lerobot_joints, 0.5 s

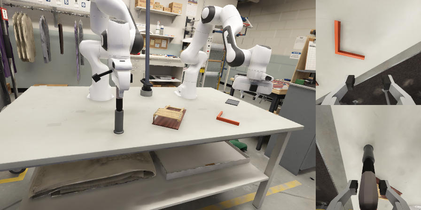R joints -10 6 15 134 0 40 -88, 571 -309 193, 0 4 -100, -100 -5 0, 39. L joints -14 13 6 129 -2 39 -43, 596 429 170, -1 0 -100, 61 79 -1, 50. Camera 1292 -425 406, -87 36 -33, 35 93 10
{"right_j1.pos": -10.1, "right_j2.pos": 6.3, "right_j3.pos": 15.3, "right_j4.pos": 133.7, "right_j5.pos": 0.4, "right_j6.pos": 40.0, "right_j7.pos": -88.2, "right_grip.pos": 48, "left_j1.pos": -13.9, "left_j2.pos": 12.6, "left_j3.pos": 6.4, "left_j4.pos": 128.6, "left_j5.pos": -2.0, "left_j6.pos": 39.2, "left_j7.pos": -43.5, "left_grip.pos": 63}

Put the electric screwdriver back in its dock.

{"right_j1.pos": -10.1, "right_j2.pos": 5.9, "right_j3.pos": 15.4, "right_j4.pos": 133.8, "right_j5.pos": 0.8, "right_j6.pos": 40.2, "right_j7.pos": -88.5, "right_grip.pos": 63, "left_j1.pos": -13.8, "left_j2.pos": 12.6, "left_j3.pos": 6.4, "left_j4.pos": 128.6, "left_j5.pos": -2.0, "left_j6.pos": 39.2, "left_j7.pos": -43.5, "left_grip.pos": 63}
